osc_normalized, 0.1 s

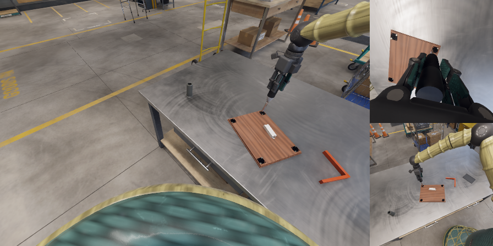R 816 -313 208, -5 0 -100, 50 -87 -2, 34. Camera 126 14 662, 63 12 -77, 19 -98 0

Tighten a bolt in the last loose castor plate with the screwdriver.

[-0.013, -0.011, 0.000, 0.000, 0.000, 0.000, 1.00]
